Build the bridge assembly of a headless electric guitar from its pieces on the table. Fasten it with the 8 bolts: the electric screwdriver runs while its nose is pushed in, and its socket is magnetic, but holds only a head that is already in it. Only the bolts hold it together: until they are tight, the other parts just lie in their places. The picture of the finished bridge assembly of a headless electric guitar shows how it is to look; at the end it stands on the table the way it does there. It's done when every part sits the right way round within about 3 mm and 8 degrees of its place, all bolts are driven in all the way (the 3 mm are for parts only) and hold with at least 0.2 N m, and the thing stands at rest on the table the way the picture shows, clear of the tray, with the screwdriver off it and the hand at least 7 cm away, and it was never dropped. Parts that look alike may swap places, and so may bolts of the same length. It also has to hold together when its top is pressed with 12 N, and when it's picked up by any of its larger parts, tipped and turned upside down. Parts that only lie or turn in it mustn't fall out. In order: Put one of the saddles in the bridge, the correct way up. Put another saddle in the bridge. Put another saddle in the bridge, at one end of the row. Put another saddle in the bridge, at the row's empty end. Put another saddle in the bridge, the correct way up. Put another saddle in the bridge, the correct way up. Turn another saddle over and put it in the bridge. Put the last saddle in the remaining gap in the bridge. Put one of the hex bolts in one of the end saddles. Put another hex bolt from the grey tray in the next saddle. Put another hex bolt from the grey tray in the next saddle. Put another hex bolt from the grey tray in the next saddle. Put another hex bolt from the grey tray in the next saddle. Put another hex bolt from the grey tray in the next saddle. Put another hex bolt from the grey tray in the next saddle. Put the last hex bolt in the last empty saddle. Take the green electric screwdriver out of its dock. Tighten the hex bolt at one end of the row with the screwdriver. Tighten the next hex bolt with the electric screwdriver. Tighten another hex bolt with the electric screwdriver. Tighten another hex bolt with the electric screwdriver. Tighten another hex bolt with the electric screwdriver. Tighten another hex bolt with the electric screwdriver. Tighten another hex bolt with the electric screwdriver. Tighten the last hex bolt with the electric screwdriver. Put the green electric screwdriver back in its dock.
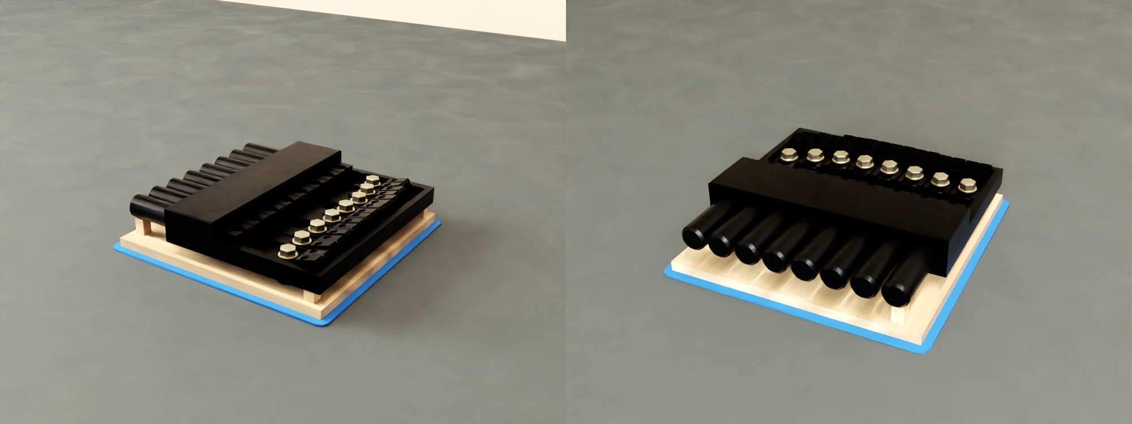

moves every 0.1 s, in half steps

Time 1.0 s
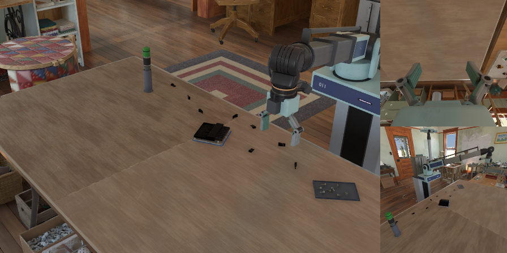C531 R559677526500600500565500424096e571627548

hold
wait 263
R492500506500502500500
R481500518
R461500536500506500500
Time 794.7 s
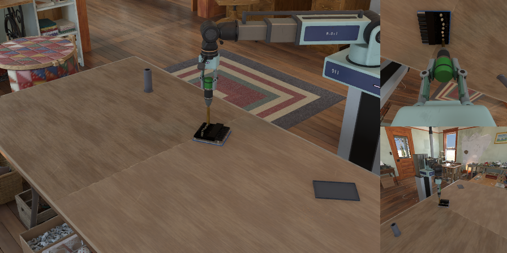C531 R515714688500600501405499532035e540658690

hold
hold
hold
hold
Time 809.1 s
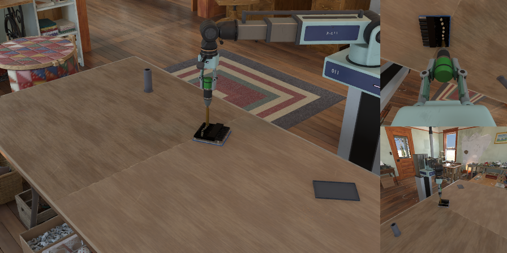C531 R515713685499600499406500533035e540657689

R498506491504500499500
R499506496
hold
hold
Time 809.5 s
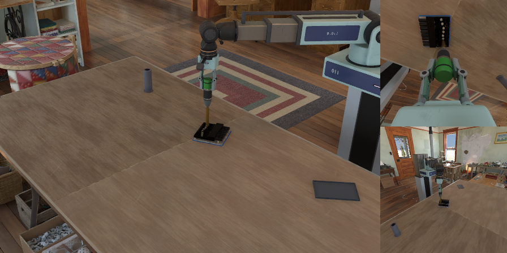C531 R515713684500600500406499533035e540657687

R500506500
hold
R500508500
hold
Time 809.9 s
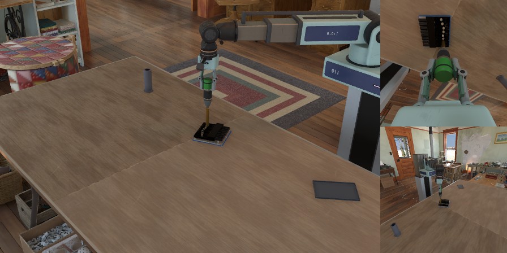C531 R515714684500600500406499533035e540657687

hold
hold
R500508498
hold
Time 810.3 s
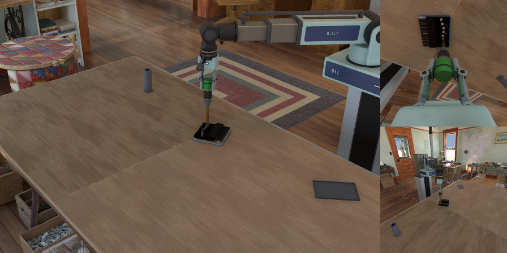C531 R515714684499600500406499533035e540658687

hold
hold
hold
R500508500
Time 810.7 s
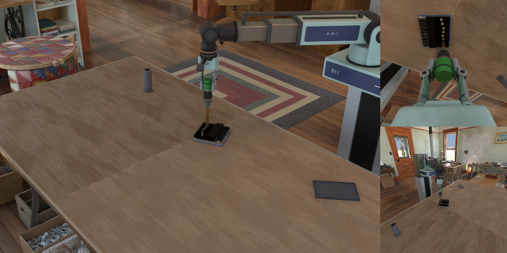C531 R515714684499600501405499533035e540658687

hold
hold
hold
hold
